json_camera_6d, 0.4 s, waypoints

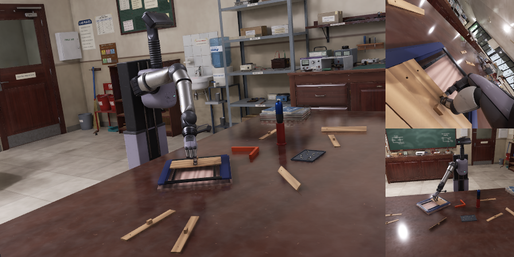R 9 141 1722, 12 98 13, -7 14 -99, 0, tips 14 33 103, 15 46 105, 5 38 54, -9 36 47. Base. Camera 526, -11 -97 -20
{"arm": {"position": [0.009, 0.141, 1.722], "rotation": [0.991, -0.105, -0.087, -0.073, 0.138, -0.988], "gripper": 0.000, "thumb": [0.014, 0.033, 0.103], "index": [0.015, 0.046, 0.105], "middle": [0.005, 0.038, 0.054], "ring": [-0.009, 0.036, 0.047]}, "base": [0.000, 0.000, 0.000]}

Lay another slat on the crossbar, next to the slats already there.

{"arm": {"position": [0.010, 0.140, 1.722], "rotation": [0.991, -0.104, -0.087, -0.072, 0.139, -0.988], "gripper": 0.004, "thumb": [0.013, 0.026, 0.104], "index": [0.012, 0.052, 0.104], "middle": [0.005, 0.038, 0.053], "ring": [-0.009, 0.037, 0.046]}, "base": [0.000, 0.000, 0.000]}
